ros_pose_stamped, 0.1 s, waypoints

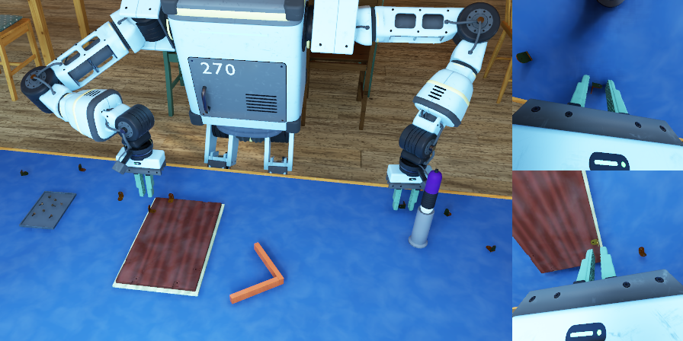R 347 -202 85, 0 0 -100, 2 -100 0, 12. L 213 478 17, 0 0 -100, 13 -99 0, 31. Base. Camera 1293 247 878, -80 -13 -59, -16 99 0
right_pose: {position: {x: 0.3475, y: -0.2016, z: 0.0845}, orientation: {x: 1.000, y: 0.010, z: 0.000, w: 0.001}}
right_gripper: {position: 0.0120}
left_pose: {position: {x: 0.2130, y: 0.4785, z: 0.0170}, orientation: {x: 0.998, y: 0.063, z: -0.002, w: 0.001}}
left_gripper: {position: 0.0310}
base: {forward: 0.0000, left: 0.0000, turn_left: 0.000}

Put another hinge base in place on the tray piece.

right_pose: {position: {x: 0.3475, y: -0.2016, z: 0.0895}, orientation: {x: 1.000, y: 0.008, z: -0.002, w: -0.004}}
left_pose: {position: {x: 0.2131, y: 0.4788, z: 0.0152}, orientation: {x: 0.998, y: 0.063, z: -0.001, w: 0.001}}
left_gripper: {position: 0.0000}
base: {forward: -0.0004, left: 0.0001, turn_left: 0.000}
